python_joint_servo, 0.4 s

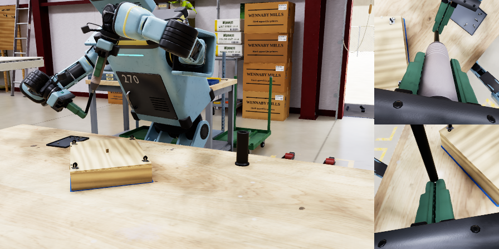R joints 80 28 -55 103 105 -80 121, 409 -5 894, -41 70 -58, 86 50 0, 1. L joints 128 34 -71 130 98 -87 47, 373 56 1051, 18 -30 -94, -79 -62 5, 33. Torso joints 382. Base. Camera 1254 1145 1168, -77 -60 -22, -61 79 -1
right.servo_j([1.390, 0.497, -0.956, 1.791, 1.834, -1.394, 2.118])
right.gripper.move(0.001)
left.servo_j([2.230, 0.598, -1.247, 2.267, 1.712, -1.517, 0.819])
left.gripper.move(0.033)
torso.move(0.382)
base.move(0.000, 0.000, 0.000)

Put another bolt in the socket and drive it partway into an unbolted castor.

right.servo_j([1.393, 0.499, -0.949, 1.800, 1.836, -1.396, 2.125])
right.gripper.move(0.000)
left.servo_j([2.248, 0.596, -1.247, 2.258, 1.731, -1.519, 0.984])
left.gripper.move(0.001)
torso.move(0.378)
